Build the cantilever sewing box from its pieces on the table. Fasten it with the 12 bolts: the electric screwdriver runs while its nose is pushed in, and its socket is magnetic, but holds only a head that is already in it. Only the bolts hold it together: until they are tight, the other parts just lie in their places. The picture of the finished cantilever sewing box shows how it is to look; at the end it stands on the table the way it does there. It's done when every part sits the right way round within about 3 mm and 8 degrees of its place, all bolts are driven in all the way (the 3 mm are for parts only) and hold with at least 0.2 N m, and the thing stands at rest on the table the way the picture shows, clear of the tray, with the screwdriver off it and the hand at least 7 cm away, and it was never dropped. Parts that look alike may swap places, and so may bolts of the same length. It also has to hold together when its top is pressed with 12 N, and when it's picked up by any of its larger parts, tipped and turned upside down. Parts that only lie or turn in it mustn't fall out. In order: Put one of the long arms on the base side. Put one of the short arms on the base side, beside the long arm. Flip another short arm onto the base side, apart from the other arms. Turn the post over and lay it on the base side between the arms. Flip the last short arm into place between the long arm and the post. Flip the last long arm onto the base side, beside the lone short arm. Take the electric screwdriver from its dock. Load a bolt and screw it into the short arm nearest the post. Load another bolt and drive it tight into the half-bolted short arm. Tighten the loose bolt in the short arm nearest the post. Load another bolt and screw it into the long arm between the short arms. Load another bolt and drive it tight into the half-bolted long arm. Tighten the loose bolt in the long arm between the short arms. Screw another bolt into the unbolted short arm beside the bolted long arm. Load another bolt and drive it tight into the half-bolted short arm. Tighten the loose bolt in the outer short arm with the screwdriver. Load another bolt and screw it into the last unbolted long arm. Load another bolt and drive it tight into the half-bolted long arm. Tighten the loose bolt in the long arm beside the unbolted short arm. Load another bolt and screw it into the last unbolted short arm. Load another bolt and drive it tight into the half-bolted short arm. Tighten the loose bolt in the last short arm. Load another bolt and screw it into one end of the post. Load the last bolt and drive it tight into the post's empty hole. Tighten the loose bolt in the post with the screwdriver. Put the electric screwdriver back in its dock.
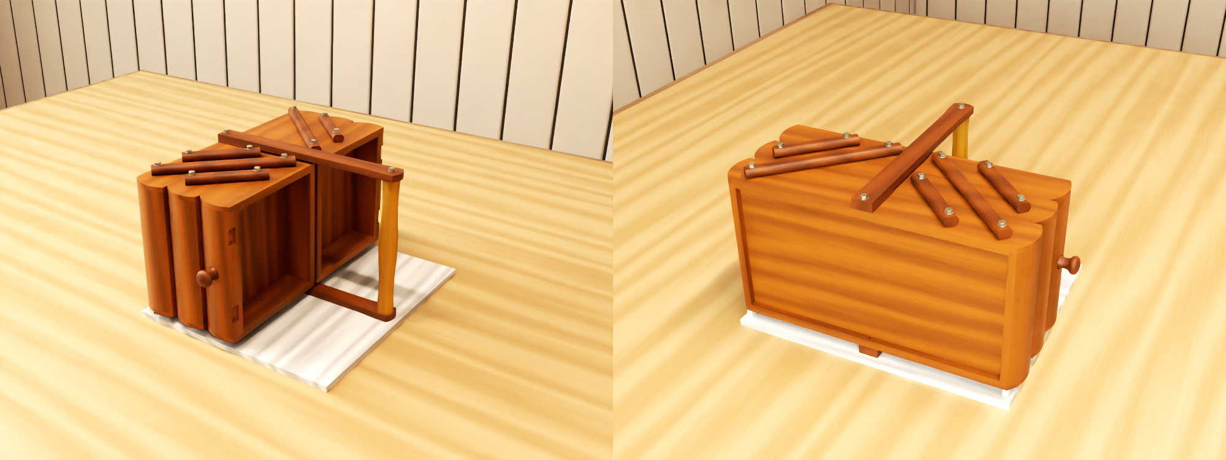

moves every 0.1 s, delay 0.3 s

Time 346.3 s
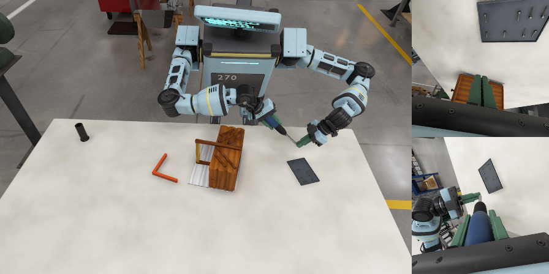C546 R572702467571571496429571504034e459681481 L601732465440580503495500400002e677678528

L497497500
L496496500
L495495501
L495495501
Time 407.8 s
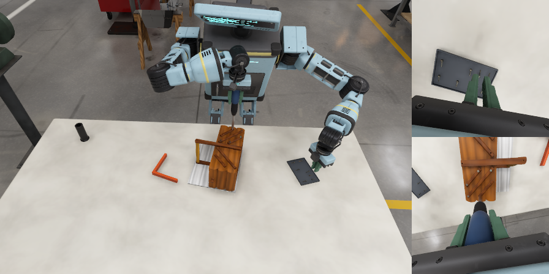C546 R527686486500600500400500505034e452650482 L622754447500600500536500407010e666685510

R500499501
R498499502
R497500502
hold
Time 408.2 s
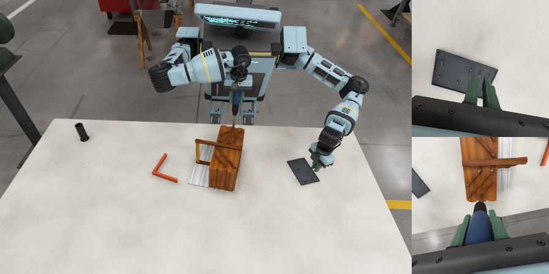C546 R528686486500600500400500505034e454650481 L622754447500600500536500407010e666685510

R500500499
hold
hold
hold
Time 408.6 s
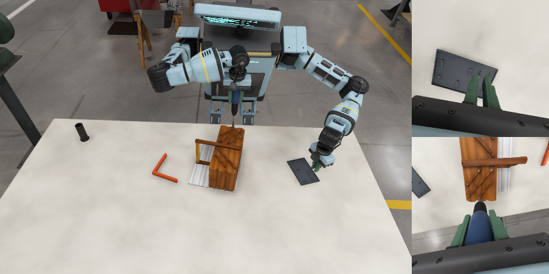C546 R527686487501600499400501505034e452650482 L622754447500600500536500407010e666685510

hold
hold
Re504513497
hold
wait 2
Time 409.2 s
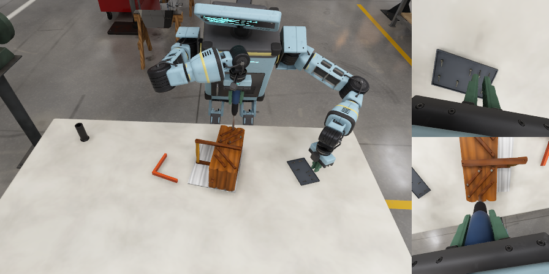C546 R528686486500600500400500505034e453650482 L622754447500600500536500407010e666685510

hold
hold
hold
hold
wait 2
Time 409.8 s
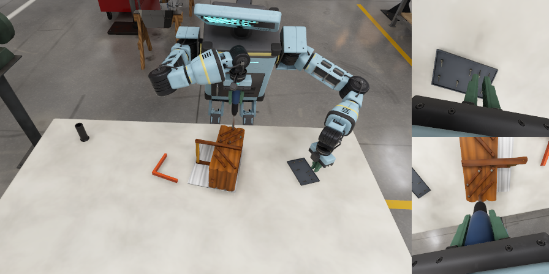C546 R528686486501600500400501505034e454654481 L622754447500600500536500407010e666686510

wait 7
L500501500
R500501500e500497500 L500507500
R500503500e499494501 L499514500
R500504500e498493502 L499516500500499500500
R500504500e498492502 L500514500
Re498493502 L500514500
Re498493501 L499512500
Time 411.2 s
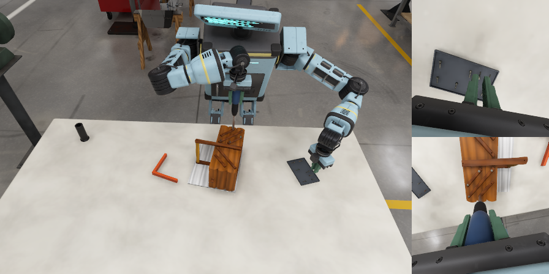C546 R528687486501600500400501505034e453652481 L622757447500600501536500407010e665687509

Re498491502 L500508499
R500504500e499494502 L501508501
L500502498
R500505500 L500504501
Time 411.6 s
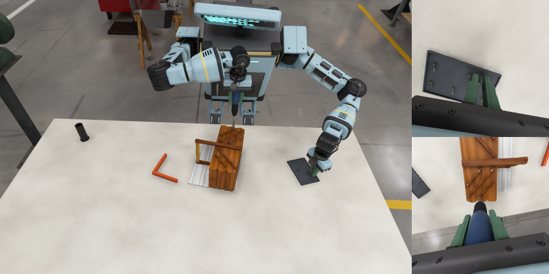C546 R528687486500600500400500505034e452648482 L622762447500600500537500407010e664689509

hold
hold
hold
hold
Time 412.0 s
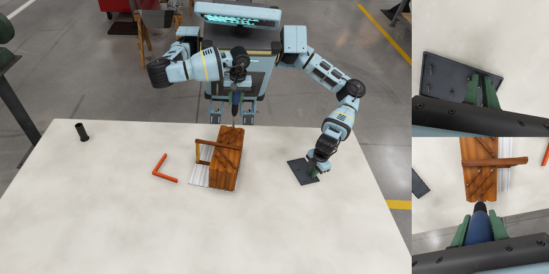C546 R528687486500600500400500505034e452647483 L622765447500600500537500407010e663689509

R500504500
hold
hold
hold
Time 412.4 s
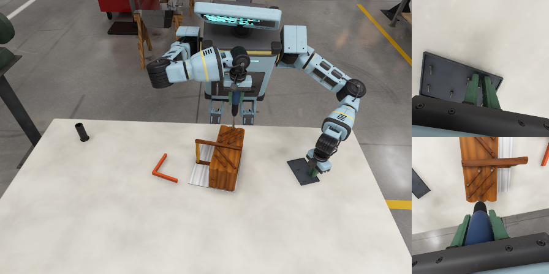C546 R528687486500600500400500505034e452647483 L622765447500600500537500407010e663689509

hold
R500504500
hold
hold
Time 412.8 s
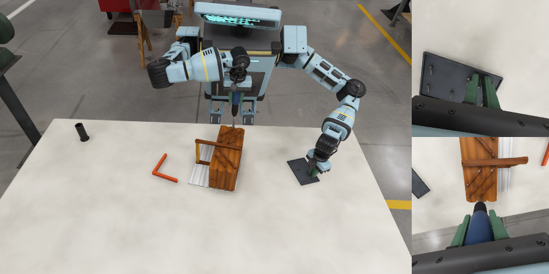C546 R528687486500600500400500505034e452647483 L622765447500600500537500407010e663689509

hold
hold
hold
hold
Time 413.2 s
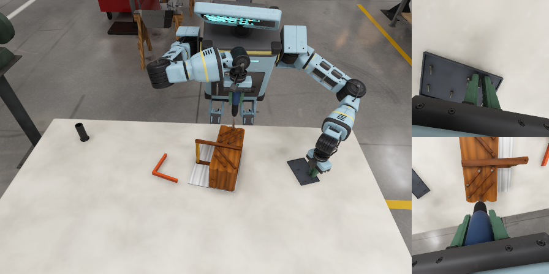C546 R528688486500600500400500505034e452647483 L622765447500600500537500407010e663689509

hold
hold
hold
hold
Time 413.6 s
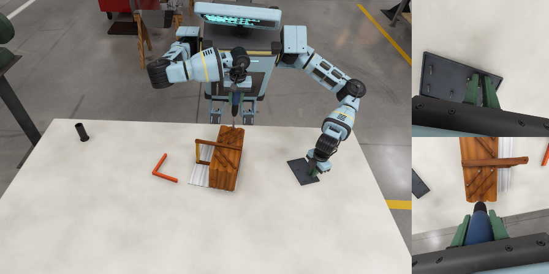C546 R528688486500600500400500505034e452647483 L622765447500600500537500407010e663689509

hold
R500502500
R500499500 L499500499
R500496500 L498501499
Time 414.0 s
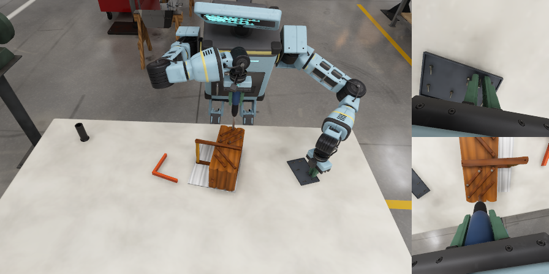C546 R528688486500600500400500505034e452647483 L622765447500600500537500407010e663689509

R500494500
R500490500 L499501500
hold
R500497501
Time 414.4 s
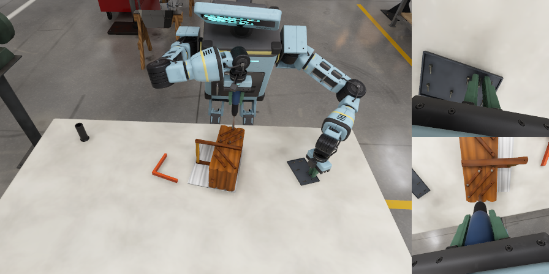C546 R528687486500600500400500505034e452647483 L622765447500600500537500407010e663689509

L500501500500500500490
hold
hold
hold
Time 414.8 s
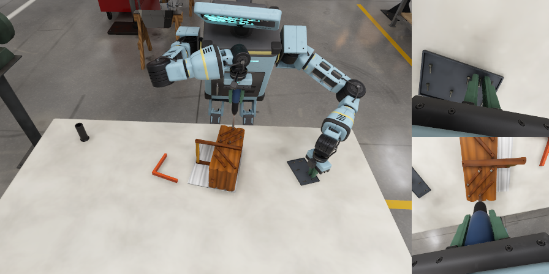C546 R528685486500600500400500505034e452645483 L622765447500600500537500407010e663689509

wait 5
L500499500
L500496500
L500491500
L500487500
R500499500 L500489500
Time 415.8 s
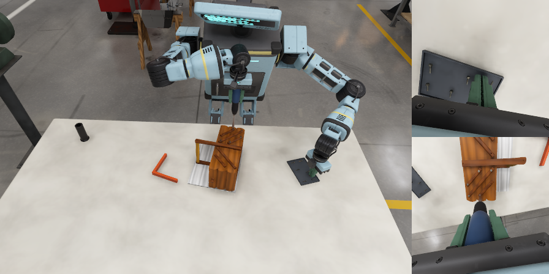C546 R528685486500600500400500505034e452645483 L622765447500600500537500407002e663689509

hold
hold
hold
L500500500
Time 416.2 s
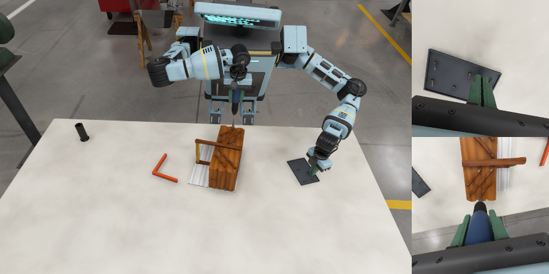C546 R528685486500600500400500505034e452645483 L622761447500600500537500407002e664688509

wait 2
L500499500
R500496500 L499491502500500501500
R500493500 L498483505500502503500
R500490500 L494479509500505508500
R500489500 L490479512500508512500
R501485500e499483504 L489481514500509514500
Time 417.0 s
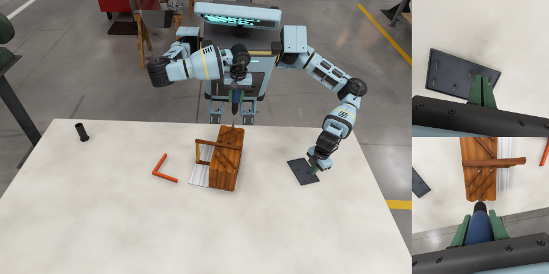C546 R528684486500600500400500505034e452645483 L622759447500600500537500407002e664687509

R504482498500500498500e499477507 L489483514499509515500
R515484492499500493500 L489484513498510515500
R527491485499500488500 L489483511497510515500
R531509481500500485500 L489491515499509515500
